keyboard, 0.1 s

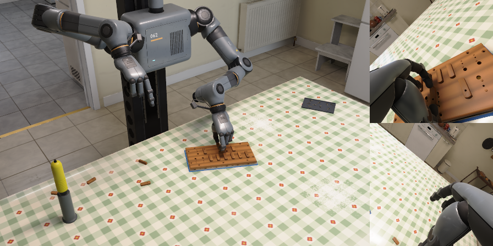R -158 604 1087, 0 100 0, 58 0 -81, 71, tips 17 -13 122, 29 105 124, 6 44 75, -13 40 67. L 125 915 1227, 0 100 -2, -38 1 93, 18, tips 17 -23 108, 26 -70 109, 6 -45 63, -14 -43 56. Base. Camera 950, -1 55 84, 100 2 0

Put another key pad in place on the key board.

L> x15
